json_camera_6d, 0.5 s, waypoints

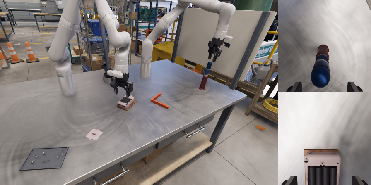R -104 4 849, -5 85 52, -89 -27 36, 73. L 542 -256 1045, -6 85 52, 3 52 -85, 63. Camera 554, 6 -86 -52
{"right": {"position": [-0.104, 0.004, 0.849], "rotation": [-0.446, 0.448, -0.775, -0.894, -0.268, 0.360], "gripper": 0.073}, "left": {"position": [0.542, -0.256, 1.045], "rotation": [0.998, 0.033, 0.055, 0.030, 0.519, -0.854], "gripper": 0.063}}

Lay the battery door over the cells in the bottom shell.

{"right": {"position": [-0.183, 0.092, 0.709], "rotation": [-0.402, 0.453, -0.796, -0.914, -0.247, 0.321], "gripper": 0.072}, "left": {"position": [0.542, -0.256, 1.045], "rotation": [0.998, 0.033, 0.055, 0.030, 0.519, -0.854], "gripper": 0.063}}
